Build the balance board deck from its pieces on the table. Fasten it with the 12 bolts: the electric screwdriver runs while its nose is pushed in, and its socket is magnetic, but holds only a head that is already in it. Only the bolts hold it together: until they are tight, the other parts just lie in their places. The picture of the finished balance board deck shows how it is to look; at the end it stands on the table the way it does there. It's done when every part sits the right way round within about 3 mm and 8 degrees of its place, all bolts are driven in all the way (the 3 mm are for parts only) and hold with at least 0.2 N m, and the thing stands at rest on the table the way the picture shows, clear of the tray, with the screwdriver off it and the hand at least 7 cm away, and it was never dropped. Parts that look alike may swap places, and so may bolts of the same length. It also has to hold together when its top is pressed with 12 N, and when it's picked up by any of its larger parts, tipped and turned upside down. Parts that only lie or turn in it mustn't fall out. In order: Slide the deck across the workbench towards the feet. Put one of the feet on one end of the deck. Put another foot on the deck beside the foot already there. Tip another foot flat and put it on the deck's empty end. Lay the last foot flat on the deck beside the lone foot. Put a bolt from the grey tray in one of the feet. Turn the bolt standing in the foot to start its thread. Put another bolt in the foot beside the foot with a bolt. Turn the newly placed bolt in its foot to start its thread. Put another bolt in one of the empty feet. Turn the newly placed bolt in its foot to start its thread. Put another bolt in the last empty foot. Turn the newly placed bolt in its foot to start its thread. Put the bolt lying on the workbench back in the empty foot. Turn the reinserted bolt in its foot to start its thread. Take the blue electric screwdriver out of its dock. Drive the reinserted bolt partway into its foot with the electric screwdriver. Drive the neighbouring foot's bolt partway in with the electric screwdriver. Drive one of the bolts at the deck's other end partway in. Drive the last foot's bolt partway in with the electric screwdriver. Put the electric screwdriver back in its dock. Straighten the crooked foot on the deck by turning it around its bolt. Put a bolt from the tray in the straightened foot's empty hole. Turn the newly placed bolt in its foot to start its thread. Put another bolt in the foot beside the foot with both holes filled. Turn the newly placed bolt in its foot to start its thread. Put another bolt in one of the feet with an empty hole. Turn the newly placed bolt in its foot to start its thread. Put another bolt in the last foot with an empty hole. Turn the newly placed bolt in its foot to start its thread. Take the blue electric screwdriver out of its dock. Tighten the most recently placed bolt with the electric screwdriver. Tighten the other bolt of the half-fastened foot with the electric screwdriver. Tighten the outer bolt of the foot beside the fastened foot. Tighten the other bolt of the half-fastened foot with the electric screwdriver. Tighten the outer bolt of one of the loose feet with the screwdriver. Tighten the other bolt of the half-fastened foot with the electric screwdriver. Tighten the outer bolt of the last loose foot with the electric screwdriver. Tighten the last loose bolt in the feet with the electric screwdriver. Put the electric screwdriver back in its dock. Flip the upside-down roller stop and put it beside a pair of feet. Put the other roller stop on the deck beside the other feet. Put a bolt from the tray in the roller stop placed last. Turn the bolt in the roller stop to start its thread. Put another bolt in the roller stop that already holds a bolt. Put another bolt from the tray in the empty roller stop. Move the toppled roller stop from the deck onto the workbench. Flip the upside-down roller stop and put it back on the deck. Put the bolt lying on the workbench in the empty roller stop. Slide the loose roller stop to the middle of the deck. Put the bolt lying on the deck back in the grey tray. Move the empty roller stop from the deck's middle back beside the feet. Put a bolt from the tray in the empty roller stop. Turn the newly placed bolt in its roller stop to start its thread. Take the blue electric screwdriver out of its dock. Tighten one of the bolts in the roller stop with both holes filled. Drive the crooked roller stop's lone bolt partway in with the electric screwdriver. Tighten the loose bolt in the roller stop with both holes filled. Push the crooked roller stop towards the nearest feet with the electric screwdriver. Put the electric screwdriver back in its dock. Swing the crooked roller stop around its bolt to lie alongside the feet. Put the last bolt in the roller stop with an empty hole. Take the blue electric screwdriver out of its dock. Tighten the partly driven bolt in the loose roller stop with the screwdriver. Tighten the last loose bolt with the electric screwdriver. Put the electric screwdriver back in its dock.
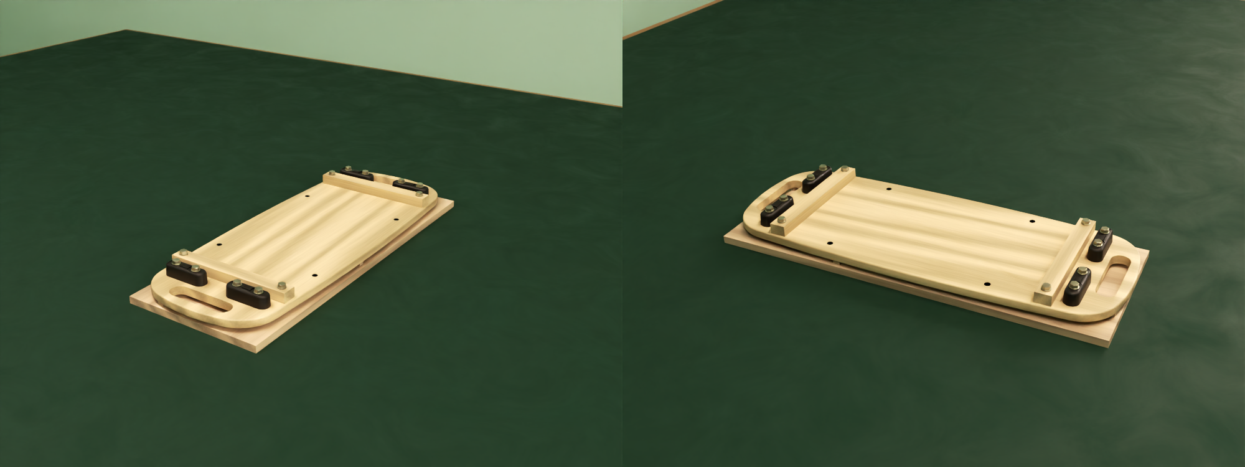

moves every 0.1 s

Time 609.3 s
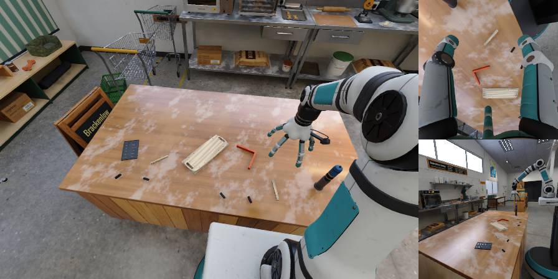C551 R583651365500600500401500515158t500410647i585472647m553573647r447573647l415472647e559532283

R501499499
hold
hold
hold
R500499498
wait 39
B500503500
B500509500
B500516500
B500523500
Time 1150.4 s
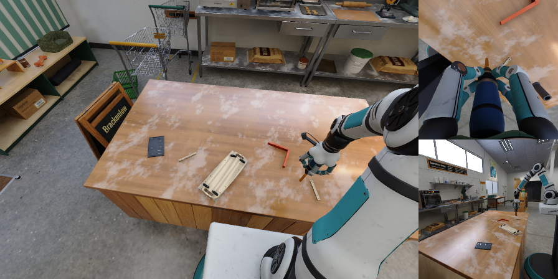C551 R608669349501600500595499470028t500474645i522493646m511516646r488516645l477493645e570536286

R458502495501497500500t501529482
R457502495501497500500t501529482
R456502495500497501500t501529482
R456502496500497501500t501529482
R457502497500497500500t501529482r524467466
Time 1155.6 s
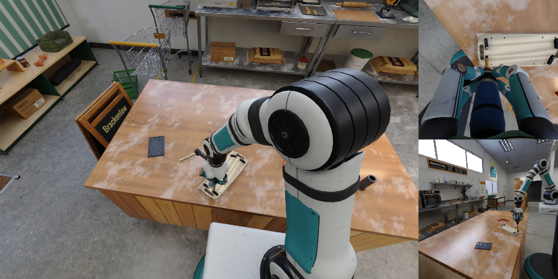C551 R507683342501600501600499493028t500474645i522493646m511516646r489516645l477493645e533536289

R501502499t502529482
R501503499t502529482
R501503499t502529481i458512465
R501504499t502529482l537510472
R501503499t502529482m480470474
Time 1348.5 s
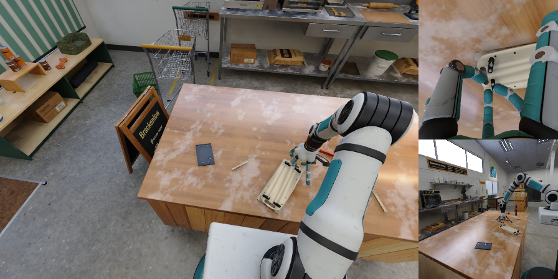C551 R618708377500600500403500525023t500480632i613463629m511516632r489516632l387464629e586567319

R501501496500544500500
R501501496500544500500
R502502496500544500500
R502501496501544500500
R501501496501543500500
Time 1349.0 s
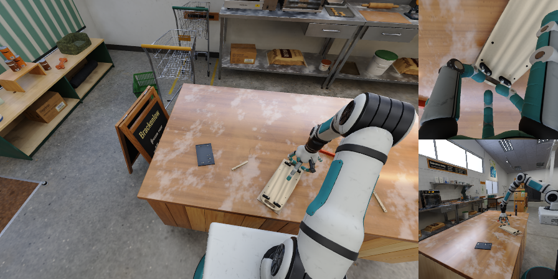C551 R618709375500600500453500588028t500478632i613463629m513518632r487518632l387464629e587567319

R501500496500543500500
R502501497500544500500
R502501497500544500500
R501501496500544500500
R501501496500544500500
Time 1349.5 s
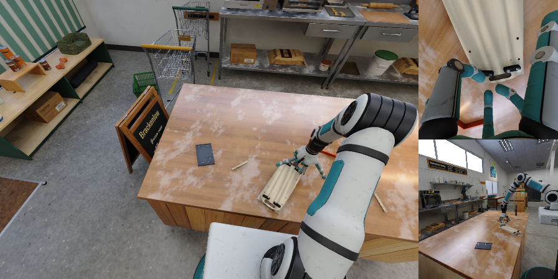C551 R619710374500600500532500595028t500478632i613463629m513518632r487518632l387464629e587567318

R501502496500543500500
R501505497500535500500
R501508497501526500500
R500512497501515500500
R499514497500505500500
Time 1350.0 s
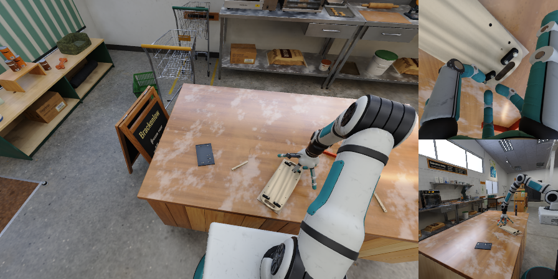C551 R620714372500600500583500555028t500478632i613463629m513518632r487518632l387464629e589569319

R499509499
hold
hold
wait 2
R500500499
R500501500
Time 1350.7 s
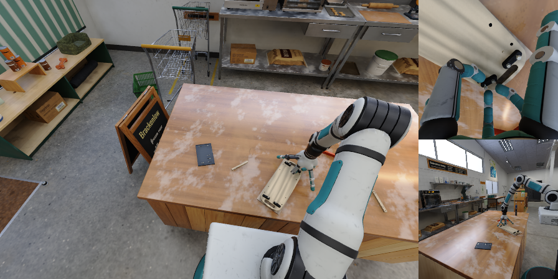C551 R620716372500600500583500555028t500478632i613463629m513518632r487518632l387464629e589571320

R500502500
R500503500
R500503500
hold
R500500500
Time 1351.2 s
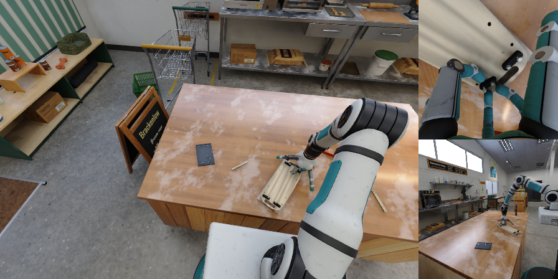C551 R620718372500600500583500555028t500478632i613463629m513518632r487518632l387464629e589573321

Rt500501500m500499500r500499500
Rt500505500m498496500r502496500
Rm497496500r503496500
Rt500505500m497496500r503496500
Rt500505500m497496500r503496500
Rt500505500m497496500r503496500
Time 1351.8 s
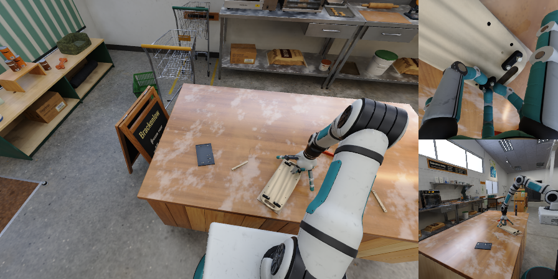C551 R620718373500600500583500555017t500484632i613463629m510513633r490513633l387464629e589573321

Rt500505500m497496500r503496500
Rt500504500m497496500r503496500
Rt500501499m499499499r501499499l501500501
Ri497501502m499499498l504501504
Ri496501504l505501504
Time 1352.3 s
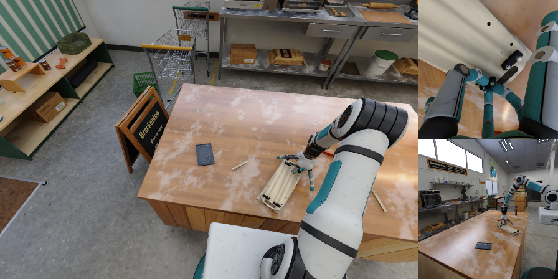C551 R620718373500600500583500555010t500487633i612463630m508511633r492511633l388464630e589573321

Rt500503498i496501504m499497498r501498498l506502505
Rt500503499i494502505l505502504
Ri497501503m499498499r501498499l505502504
hold
hold
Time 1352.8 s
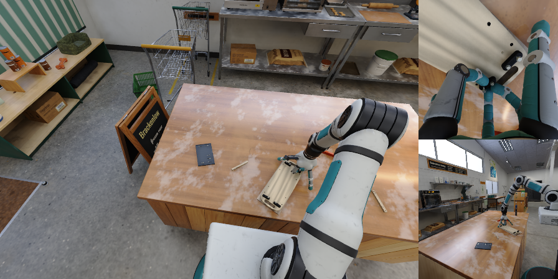C551 R620718373500600500583500555010t500488633i604466637m507511632r492511632l395466636e589573321

hold
Rl501500501
hold
R500499500500493500500
R501499500500484500500
R501499500500480500500
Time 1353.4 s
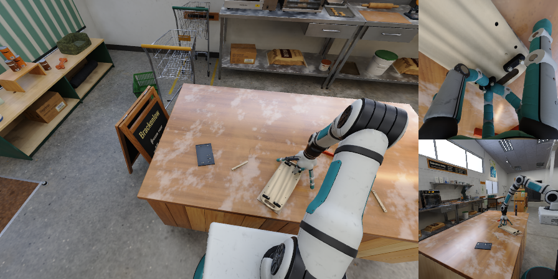C551 R620718373500600500574500567010t500488633i606465636m507511633r492511633l397467638e589573321

R500499501500479500500
R500499501500486500500
R500499500500494500500
hold
hold
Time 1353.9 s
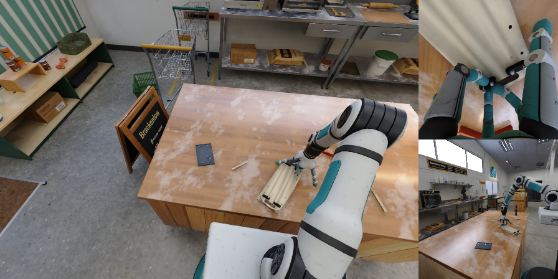C551 R620718373500600500561500579010t500488633i606465636m507511633r492511633l397467638e589573321

hold
Rt500502498
Rt500501499m500499500r500499500
Rt500499500i501500500m500501500r499500500
Rr499501500
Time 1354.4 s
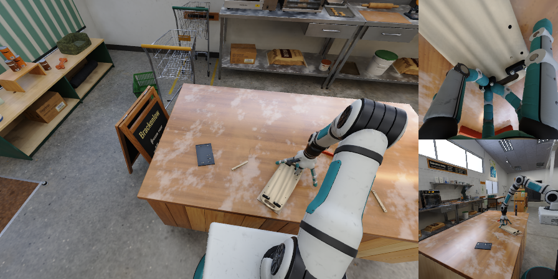C551 R620718373500600500562500579010t500487633i605466636m507511633r492511633l397467638e589573321

Rt500499500m501501500
Rt500497500i503499498m502503500r498503500l497499497
Rt500494500i504499497m504504500r497504500l495498496
Rt500492500i505498496m505506500r495507500l493498494
Ri504499496r496505500l493498494
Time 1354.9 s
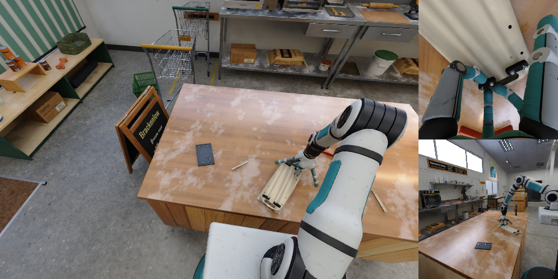C551 R620718373500600500562500579020t500482633i609464632m510515632r489515632l393465634e589573321

Ri503499497r498503500
Rl496499497
R500495499i504499496
R500488499
R500482499
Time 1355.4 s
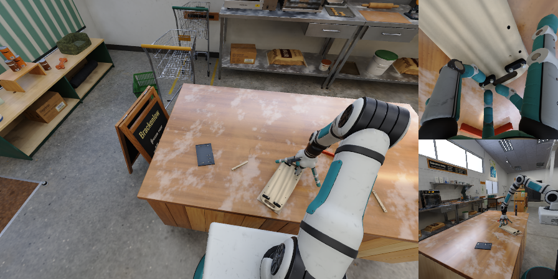C551 R620715373500600500562500579027t500478633i610464632m513518633r487518632l387463629e589572320

R499479500t500501500i503499497m500499500
R498482501500490500500t500504500m498496500r502497500
R498487502500475500500t500505500m497496500r503496500
R499493502500464500500
R500497502500459500500t500504498i502499498m498497498r502497498l501500500
